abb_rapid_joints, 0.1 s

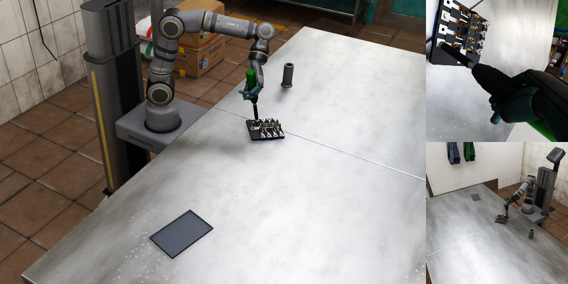R joints -34 5 -7 95 -42 94 31, 390 30 141, -49 -56 -66, 87 -39 -31, 0, tips 14 51 98, 19 56 103, 4 33 99. Torso joints 309. Base. Camera 994 -1151 949, -41 68 -61, 85 53 1
MoveAbsJ [-33.6,5.2,-7.2,94.7,-41.6,93.5,30.6], vmax, fine, tool0;
g_MoveTo 0.0;
Set_thumb [14.1,50.8,97.9];
Set_index [18.6,56.3,103.4];
Set_middle [4.2,32.8,99.0];
Set_torso [308.8];
Set_base [0.0,0.0,0.0];

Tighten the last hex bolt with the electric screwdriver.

MoveAbsJ [-33.7,5.2,-7.1,95.6,-41.4,92.8,31.4], vmax, fine, tool0;
g_MoveTo 0.5;
Set_thumb [13.7,69.8,84.8];
Set_index [18.2,47.5,101.3];
Set_middle [3.1,27.5,95.6];
Set_base [0.0,-0.3,0.0];
